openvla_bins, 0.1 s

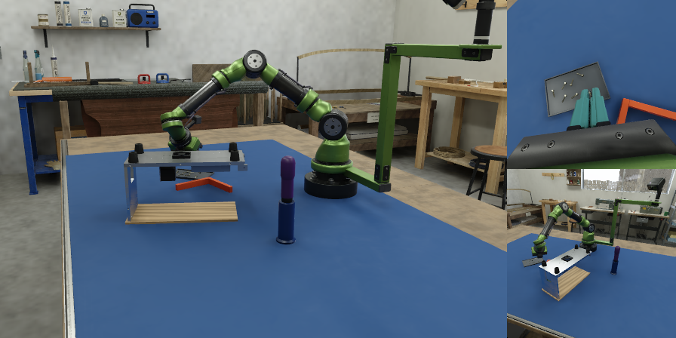R -200 -23 1576, 22 56 80, 91 18 -38, 6. Camera 473, 1 -96 -27

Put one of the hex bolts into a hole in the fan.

122 124 113 120 132 138 16
